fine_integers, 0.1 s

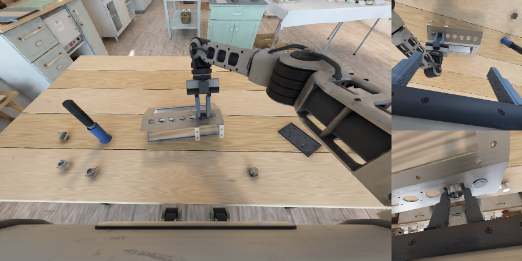R 453 -28 126, -55 -6 -84, 10 -99 0, 24. L 400 52 528, 0 0 -100, 0 100 0, 110. Base. Head 0 55. Camera 112 0 500, 57 0 -82, 0 -100 0
45308,-2830,12615,29750,1522,-8889,2387,39957,5244,52776,7,-31384,-10,11000,0,0,0,1,9606

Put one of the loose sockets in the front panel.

45308,-2822,12615,29669,1479,-8872,3787,39995,5223,52795,7,-31382,-15,11000,-5,0,1,-1,9603
